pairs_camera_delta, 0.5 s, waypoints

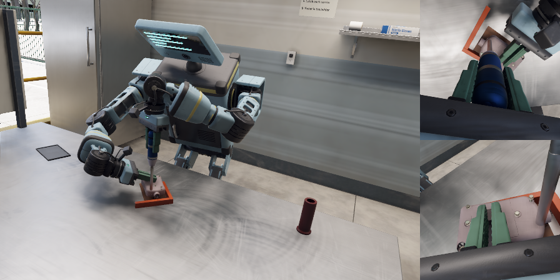R -214 143 1143, 83 31 46, 35 35 -87, 7. L -194 23 1035, -11 94 34, -66 -32 68, 33. Base. Camera 603, 10 -93 -35

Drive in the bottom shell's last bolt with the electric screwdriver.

R: position x=+1 y=+3 z=+1 rotation rx=+0.5 ry=-0.1 rz=+0.2 grip=-7 | L: position x=+0 y=+4 z=+2 rotation rx=+0.5 ry=+0.2 rz=-0.6 grip=-33 | base forward=+0 left=+0 turn_left=+0.0
